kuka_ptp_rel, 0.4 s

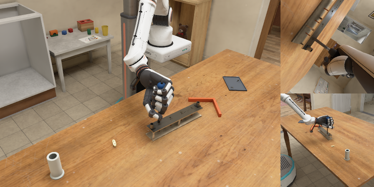R joints 57 45 87 -49 -51 -35, 631 -645 161, 55 -81 -18, 80 58 -17, 0, tips 49 92 145, 29 59 90, 8 56 92, -14 51 85, -31 49 81. Torso joints 448. Base. Camera 1114 -1167 717, -61 57 -55, 68 73 1

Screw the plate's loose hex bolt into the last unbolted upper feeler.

SET_index({index_x -1.1, index_y 0.8, index_z -0.1})
